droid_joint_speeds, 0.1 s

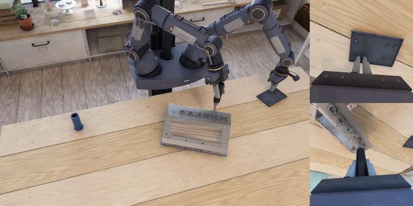R joints -38 37 -1 79 -21 56 14, 516 73 269, 32 19 -93, -51 86 0, 28. L joints 21 35 -35 95 10 40 145, 359 527 21, 0 0 -100, 34 -94 0, 7. Torso joints 457. Base. Camera 1204 -411 1092, -64 17 -75, 27 96 -1

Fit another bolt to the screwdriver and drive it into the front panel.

[0.00, 0.00, 0.00, 0.00, 0.00, -0.01, 0.00, 1.00, 0.02, 0.02, 0.01, 0.02, 0.01, -0.04, -0.01, 0.92, 0.000, 0.000, 0.000, 0.00]
